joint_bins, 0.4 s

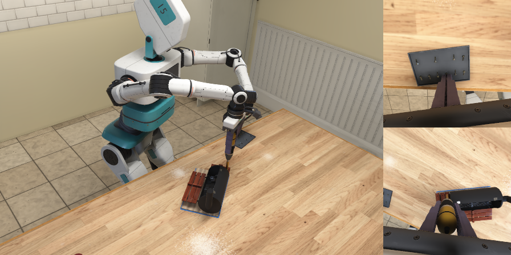R joints 121 18 -125 71 -53 79 41, 548 -139 194, 0 0 -100, 0 -100 0, 36. L joints 93 39 -108 92 -81 81 42, 450 212 17, -17 3 -98, -16 -99 0, 2. Torso joints 286. Base. Camera 935 -1310 1094, -37 75 -55, 88 48 6

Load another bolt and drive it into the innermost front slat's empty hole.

127 127 128 127 128 128 128 52 128 128 128 128 128 128 128 1 128 128 128 128
